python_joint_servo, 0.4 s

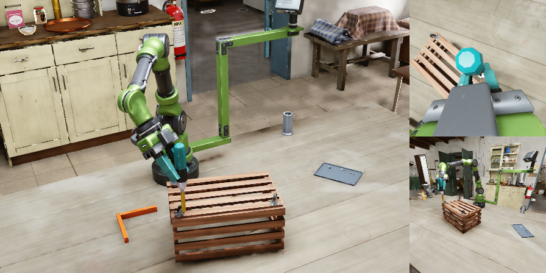R joints 41 11 8 94 16 74 -99, 437 -152 288, 51 32 -80, 53 -85 -1, 29. Camera 1514 -548 981, -81 36 -46, 42 90 -4
arm.servo_j([0.712, 0.196, 0.132, 1.638, 0.274, 1.294, -1.733])
arm.gripper.move(0.029)

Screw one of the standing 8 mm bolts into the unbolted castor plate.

arm.servo_j([0.714, 0.201, 0.134, 1.639, 0.275, 1.296, -1.745])
arm.gripper.move(0.000)
